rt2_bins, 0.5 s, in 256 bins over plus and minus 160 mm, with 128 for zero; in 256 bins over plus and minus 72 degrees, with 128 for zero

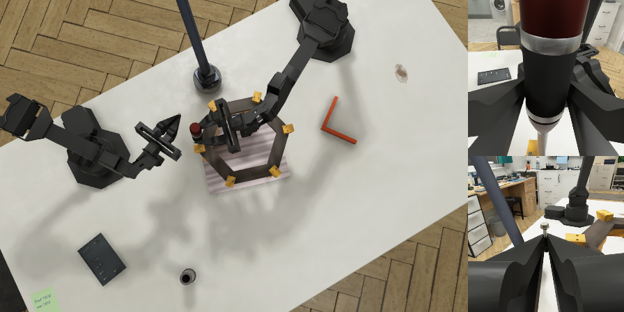R 151 -167 264, -40 90 -15, 91 41 3, 2. L 241 -146 320, -23 -94 -27, -97 24 -1, 30. Camera 515 -192 1414, -16 10 -98, 50 87 0

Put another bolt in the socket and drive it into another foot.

0 128 128 128 128 128 128 255 128 128 128 128 128 128 157
